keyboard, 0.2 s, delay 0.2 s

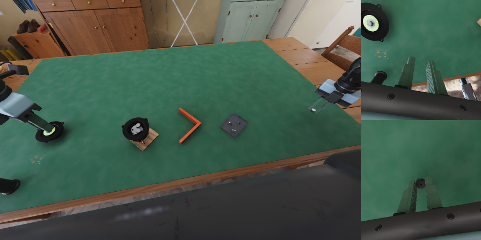R 612 446 376, -1 100 1, 64 1 -77, 17. L -407 322 203, 0 100 0, 96 0 -28, 23. Head -10 55. Camera 494, 0 82 57, 100 0 0

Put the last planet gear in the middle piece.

R> a41 r5 s7 x5
